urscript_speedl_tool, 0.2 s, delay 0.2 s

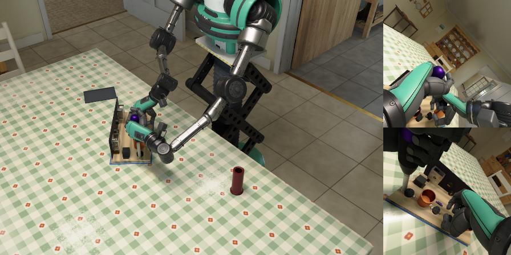R -200 1004 1236, 0 100 0, -100 0 -7, 4, tips 18 33 107, 18 61 108, 6 43 74, -10 40 66, -21 39 60. L -208 874 1165, -6 -8 99, 99 14 7, 0, tips 35 -64 102, 20 -38 69, 5 -36 69, -9 -32 64, -22 -30 62. Base. Camera 1069, 0 63 77, 100 1 0

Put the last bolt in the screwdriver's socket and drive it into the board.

speedl(in_tool([0.000, 0.000, 0.000, 0.00, 0.00, 0.00]), a=5) # right
rq_move(244) # right
set_thumb([0.000, 0.000, 0.000]) # right
set_index([0.000, 0.000, 0.000]) # right
set_middle([0.000, 0.000, 0.000]) # right
set_ring([0.000, 0.000, 0.000]) # right
set_little([0.000, 0.000, 0.000]) # right
speedl(in_tool([0.025, -0.003, 0.000, -0.02, -0.07, 0.01]), a=5) # left
rq_move(255) # left
set_thumb([0.000, 0.000, 0.000]) # left
set_index([0.000, 0.000, 0.000]) # left
set_middle([0.000, 0.000, 0.000]) # left
set_ring([0.000, 0.000, 0.000]) # left
set_little([0.000, 0.000, 0.000]) # left
set_base([0.000, 0.000, 0.00])
